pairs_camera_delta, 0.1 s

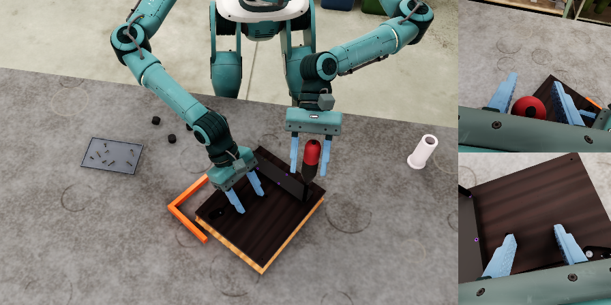R 49 113 1121, 43 80 42, -71 59 -38, 56. L 163 33 959, -10 99 2, -98 -10 15, 50. Base. Camera 1830, 0 -54 -84

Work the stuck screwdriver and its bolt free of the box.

R: position x=-2 y=+9 z=+17 rotation rx=+1.4 ry=-1.2 rz=+0.5 grip=+1 | L: position x=+0 y=+1 z=+2 rotation rx=+0.2 ry=+0.0 rz=+0.0
